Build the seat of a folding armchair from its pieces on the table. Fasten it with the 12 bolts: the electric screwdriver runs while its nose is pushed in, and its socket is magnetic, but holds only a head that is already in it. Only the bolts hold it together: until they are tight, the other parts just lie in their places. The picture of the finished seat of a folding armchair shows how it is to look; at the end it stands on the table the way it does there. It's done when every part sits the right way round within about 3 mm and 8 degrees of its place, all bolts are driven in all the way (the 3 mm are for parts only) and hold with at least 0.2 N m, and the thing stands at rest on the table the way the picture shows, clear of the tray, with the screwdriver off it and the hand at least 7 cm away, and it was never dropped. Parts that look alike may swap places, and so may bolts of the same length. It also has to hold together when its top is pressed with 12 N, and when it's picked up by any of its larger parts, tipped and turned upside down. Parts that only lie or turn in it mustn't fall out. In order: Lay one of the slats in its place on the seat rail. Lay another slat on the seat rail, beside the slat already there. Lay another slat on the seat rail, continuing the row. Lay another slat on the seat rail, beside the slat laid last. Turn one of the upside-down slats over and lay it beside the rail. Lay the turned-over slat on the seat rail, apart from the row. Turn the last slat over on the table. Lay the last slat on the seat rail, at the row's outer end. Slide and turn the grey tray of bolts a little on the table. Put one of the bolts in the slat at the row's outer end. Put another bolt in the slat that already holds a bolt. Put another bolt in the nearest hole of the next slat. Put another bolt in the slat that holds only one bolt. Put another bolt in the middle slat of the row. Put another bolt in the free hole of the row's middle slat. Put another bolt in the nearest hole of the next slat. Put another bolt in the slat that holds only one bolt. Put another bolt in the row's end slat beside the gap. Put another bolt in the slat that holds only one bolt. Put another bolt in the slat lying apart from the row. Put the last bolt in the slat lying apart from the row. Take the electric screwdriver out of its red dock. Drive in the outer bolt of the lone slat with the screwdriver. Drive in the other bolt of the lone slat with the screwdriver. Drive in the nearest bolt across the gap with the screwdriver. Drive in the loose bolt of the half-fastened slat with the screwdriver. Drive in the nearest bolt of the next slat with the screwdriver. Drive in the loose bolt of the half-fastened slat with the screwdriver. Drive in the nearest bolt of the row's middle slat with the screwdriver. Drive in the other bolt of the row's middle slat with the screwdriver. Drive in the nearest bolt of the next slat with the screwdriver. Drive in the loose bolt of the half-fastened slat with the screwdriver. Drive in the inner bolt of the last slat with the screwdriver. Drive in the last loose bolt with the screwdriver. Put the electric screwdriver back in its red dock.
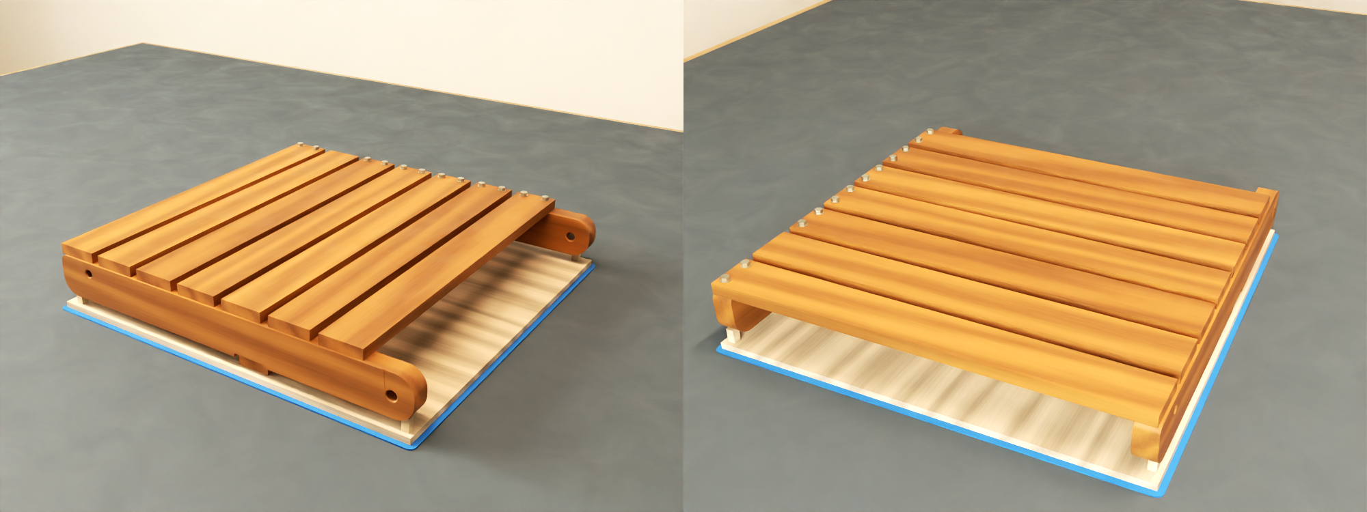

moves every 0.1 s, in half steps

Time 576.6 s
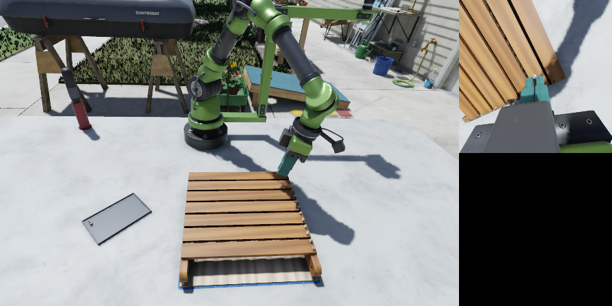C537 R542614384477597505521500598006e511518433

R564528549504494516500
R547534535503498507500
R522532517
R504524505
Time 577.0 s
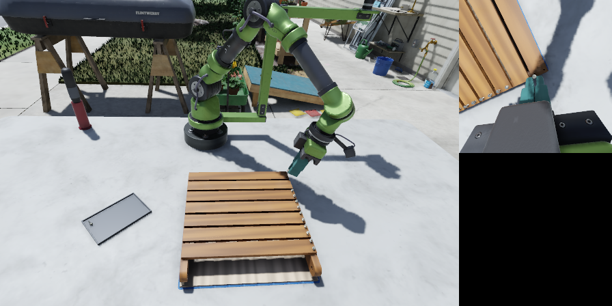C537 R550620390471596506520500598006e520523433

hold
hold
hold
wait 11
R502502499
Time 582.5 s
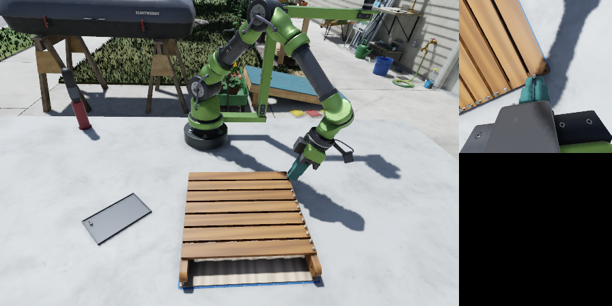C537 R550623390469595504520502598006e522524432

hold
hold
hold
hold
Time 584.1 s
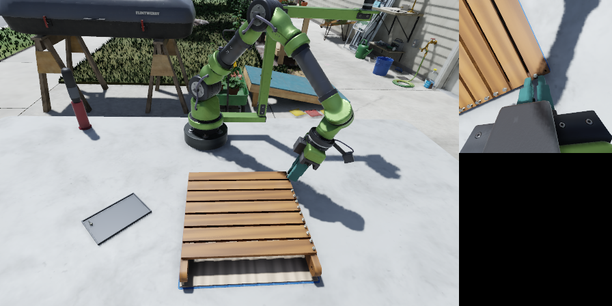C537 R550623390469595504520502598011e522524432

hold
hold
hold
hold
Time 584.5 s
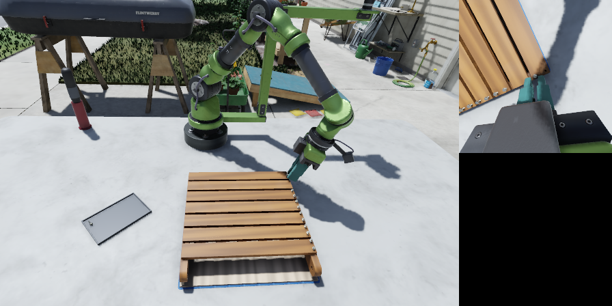C537 R550623390469595504520502598011e522524432

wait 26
R500494500
R498484501
R493476494499496498500
R480472483500488494500
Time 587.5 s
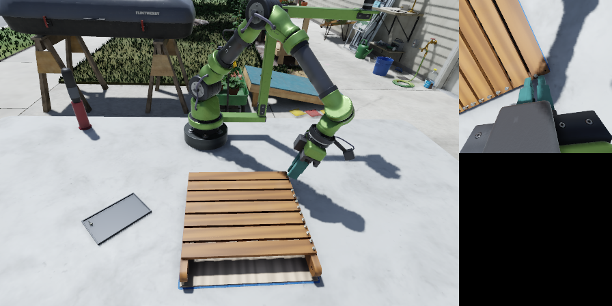C537 R549620390470595504519502598011e521523433

R463474470499478487500
R451480462500464478500
R444488459503456475500
R441492458504452474500
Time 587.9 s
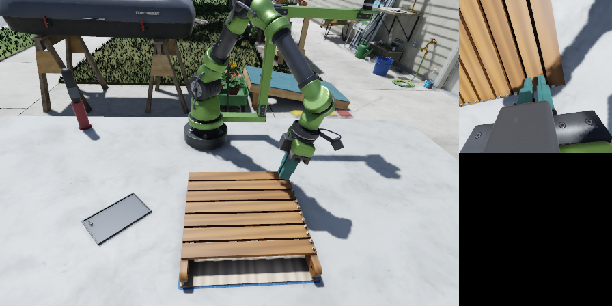C537 R540616382483599499495501600011e509517434

R442496459506452474500
R441500464511452474500
R440502466513452475500
R437502470514452477500
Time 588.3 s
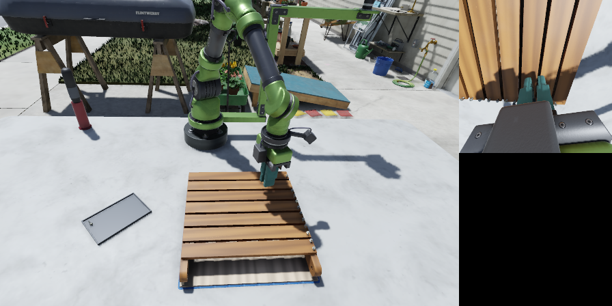C537 R527616374502600503461498592011e498514430

R436502472517452478500
R435500475517452480500
R435500475520452481500
R431502475521452483500
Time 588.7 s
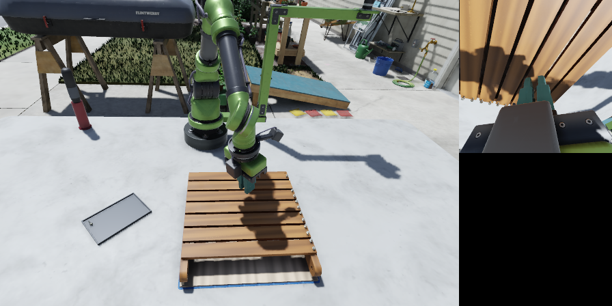C537 R513616368514597519431496573011e490518421

R427504476524452484500
R423504478525450487500
R422502479526450489500
R420502479525452492500
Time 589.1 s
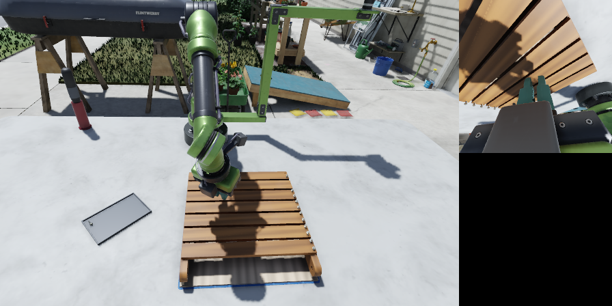C537 R497616363513590541410494543011e483527408

R417504483526452495500
R416504485527452497500
R412506487528452499500
R410508486529452503500
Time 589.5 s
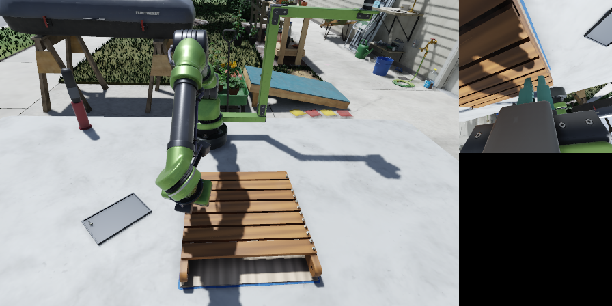C537 R479617360498580560401492507011e479540396

R405510486528452505500
R403510486526452506500
R400512488525450509500
R400512488525450513500
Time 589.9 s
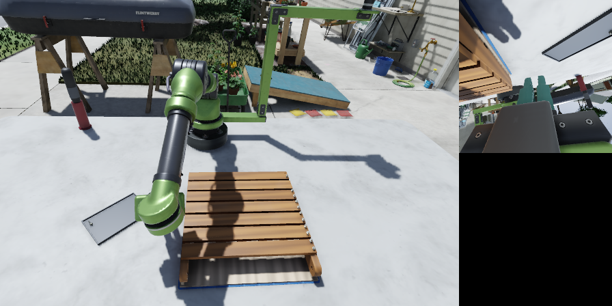C537 R458620357472566569405490471011e479553389

R396512489524452516500
R391512489522452517500
R390516490520456516500
R391520489515460515500
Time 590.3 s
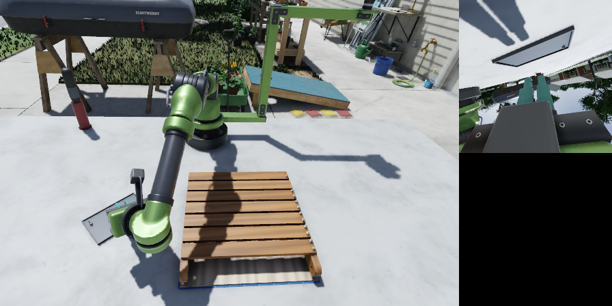C537 R435623355442550564422487439011e478559387

R399528492512468512500e470516495
R414534497506480508500
R437534500502490504500
R465528499
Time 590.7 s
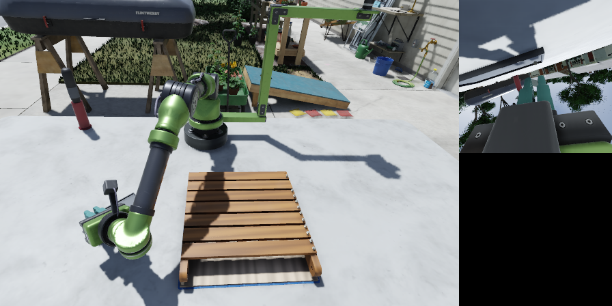C537 R417629354429542557433486427011e472564386

R485522500500498500500
hold
hold
hold
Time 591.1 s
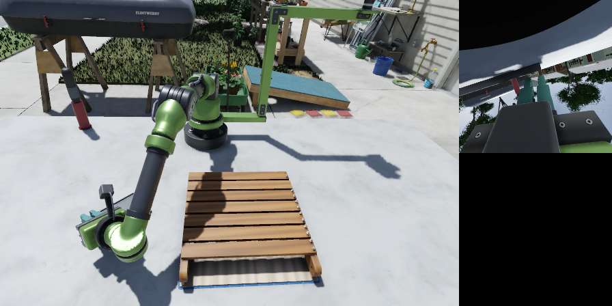C537 R415632354429542556434486426011e471566385

hold
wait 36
R500504500
R498508501
R498510501
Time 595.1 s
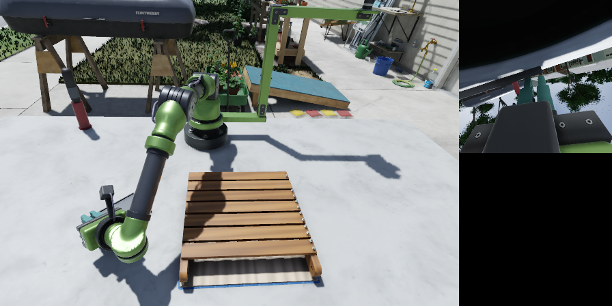C537 R415633354429542556434486426011e471566385

R500510500
hold
R502502499
R500500500500500500489
hold
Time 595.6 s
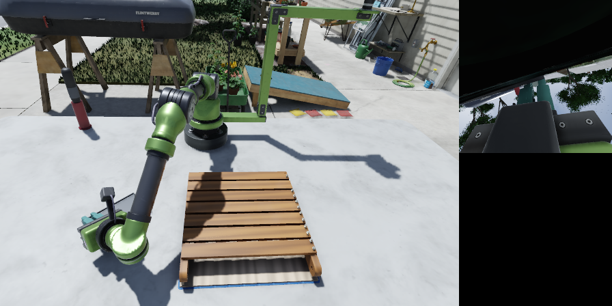C537 R415634354429542556434486426011e471567385

hold
R500500500
hold
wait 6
R502494499
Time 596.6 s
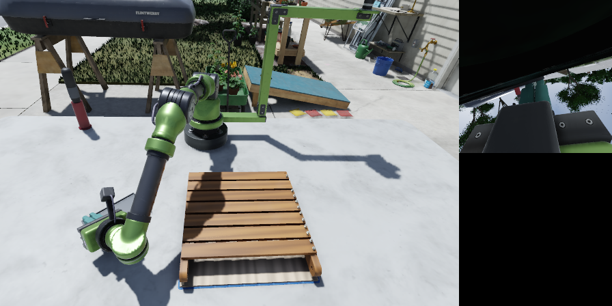C537 R415634354429542556434486426006e471567385

R506484500
R523472499
R548460500499502498500
R571456503496506495500
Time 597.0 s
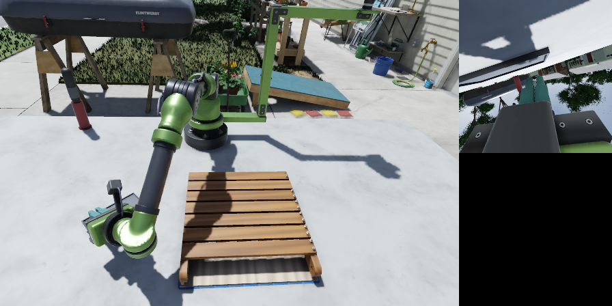C537 R422627354430543556433486427006e474562386

R589458506491510489500
R600466512487514484500e520444522
R606474516483518481500
R609482517481520480500
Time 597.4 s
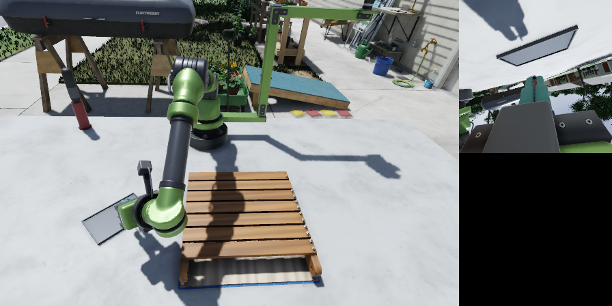C537 R444620356442557558424487436006e479550390

R609484517478520479500
R608486520475522478500
R607488522475524478500
R609490526474524479500
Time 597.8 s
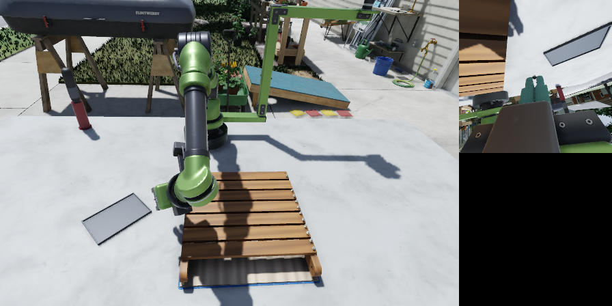C537 R467617361461575553414490451006e481539397

R609490528470524480500
R608490531468524481500e493442551
R606492531468524481500
R603492535466524482500
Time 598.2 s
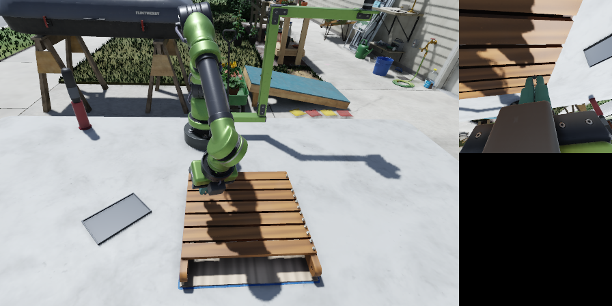C537 R490615367480590539405492469006e481527408

R601490538465526484500
R598488541464526487500
R598488541465524489500
R596492542463524489500
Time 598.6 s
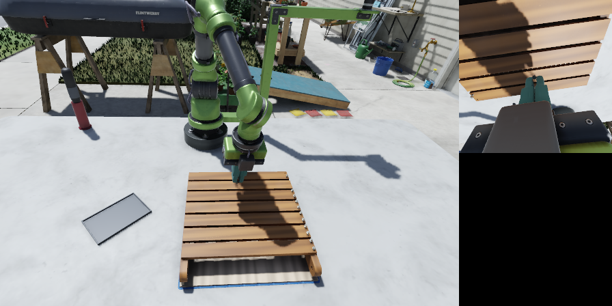C537 R511613376493599516401495488006e484516423

R595496545462526492500
R594500547463526494500
R592500548464524496500
R587502552464524498500
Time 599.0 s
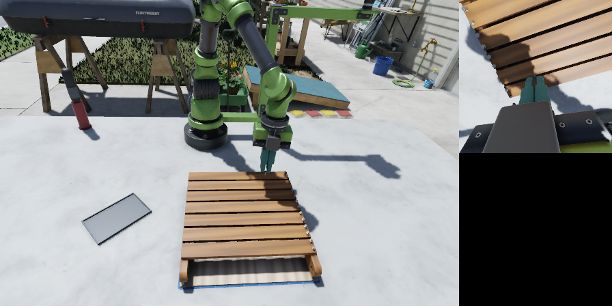C537 R531613387497599489400498507006e489510438

R586508555465524499500
R578518552471518499500
R563528547482512499500
R541532537493508499500
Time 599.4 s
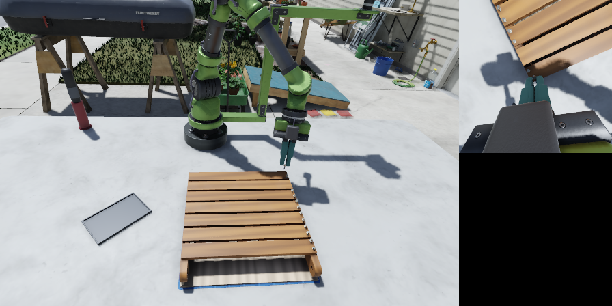C537 R546618397495596472402500518006e497510441

R519530520
R505522507
R500510500500500500500
hold
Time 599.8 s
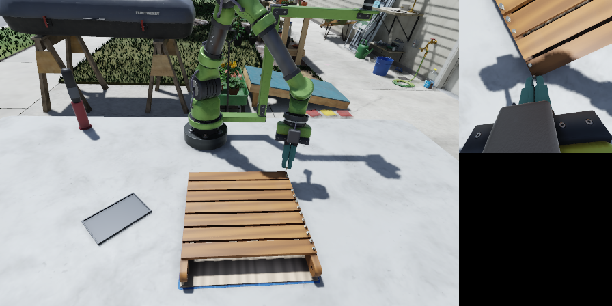C537 R547621399494596472402500519006e500512439

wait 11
R499502498
R498504496
R499504498
R500504500
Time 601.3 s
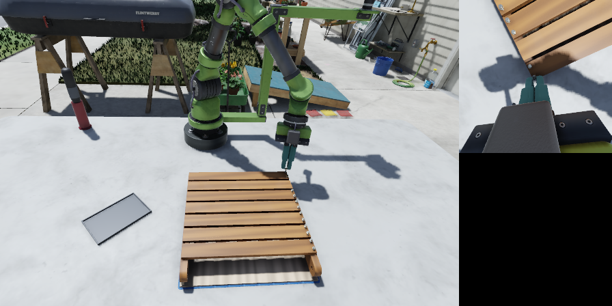C537 R547622398494596472402500519006e500512438

hold
R500502500
R500502500
R500504500
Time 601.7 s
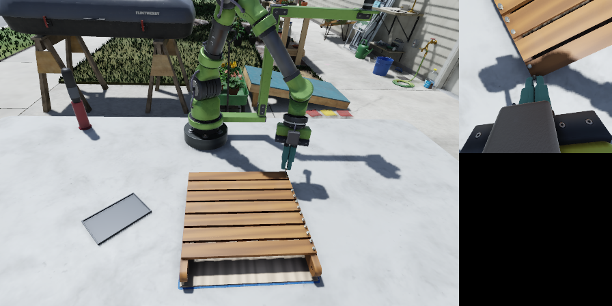C537 R547622399494596472402500520006e501512438

hold
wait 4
R500500500
R500504500
R500506500500500500514
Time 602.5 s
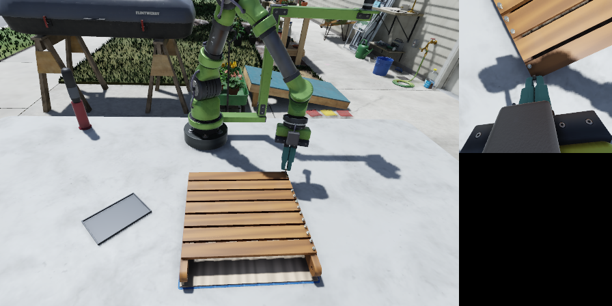C537 R547623399494596472402500519006e501512438

R500504500500500500505
hold
hold
hold
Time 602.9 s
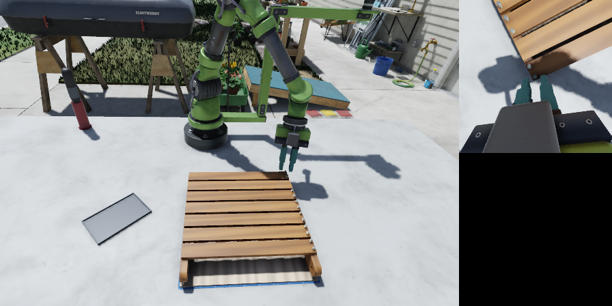C537 R547624398495596472402500519012e501513437

hold
hold
hold
hold
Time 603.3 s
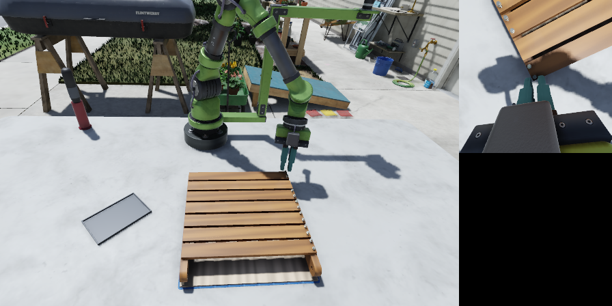C537 R547624399494596472402500519011e501513437

hold
hold
hold
hold
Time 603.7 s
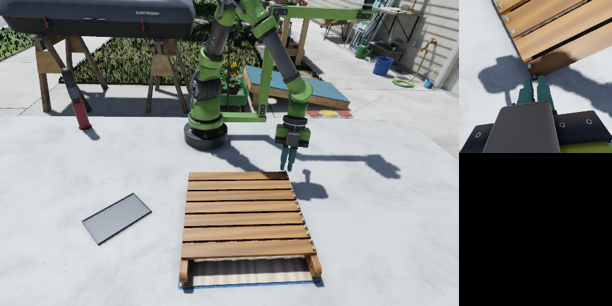C537 R547624399494596472402500519011e501513437

hold
hold
hold
hold
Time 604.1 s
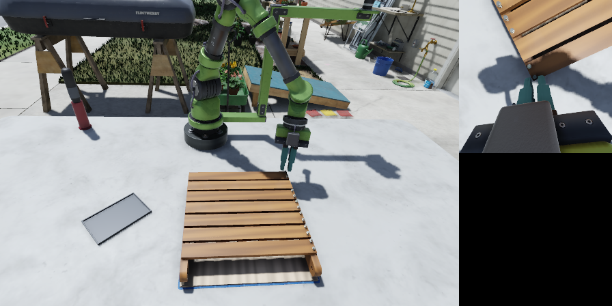C537 R547624398494596472402500519011e501513437

hold
hold
hold
hold
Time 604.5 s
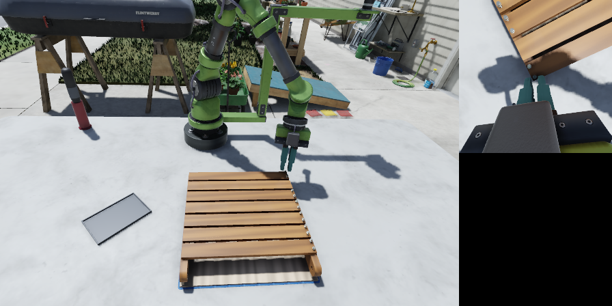C537 R547624398494596472402500519011e501513437

hold
hold
hold
hold
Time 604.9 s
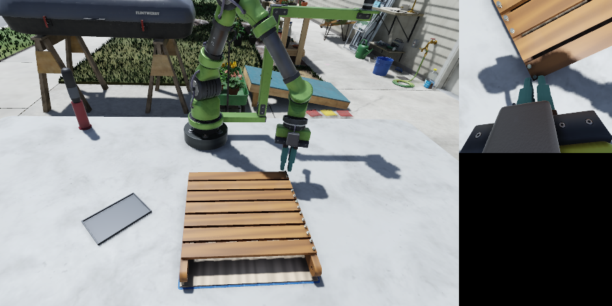C537 R547624398494596472402500519011e501513437

hold
hold
hold
hold
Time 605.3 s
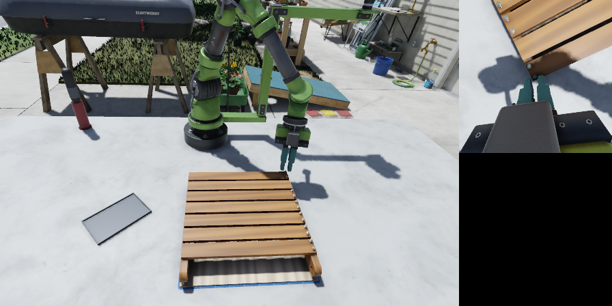C537 R547624399494596472402500519011e501513437

hold
hold
hold
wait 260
R500494500
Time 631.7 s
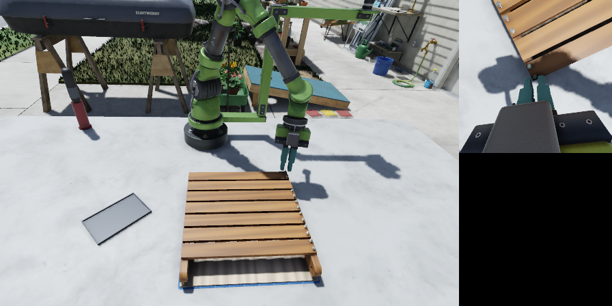C537 R547624399494596472402500519011e501513437

R498484501
R488468498500504500500
R470448491498510501500
R448436485498516501500
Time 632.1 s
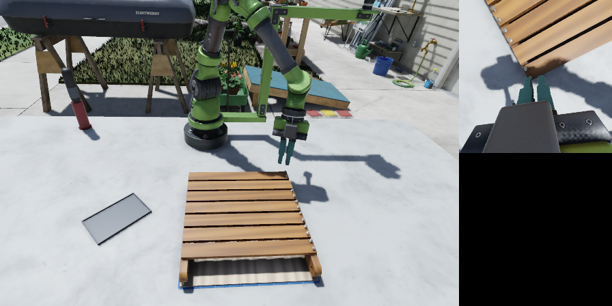C537 R543615397493595471403500524011e497510442

R428438478498522501500
R413444474496526502505
R403450476496528502500
R398456480497526503511
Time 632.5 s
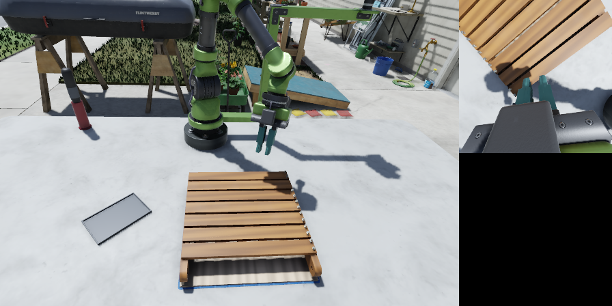C537 R524603392487595471409501542021e487507454

R397460482497526503500
R394462486497528503505
R392462491497528503500
R394466495495526504505
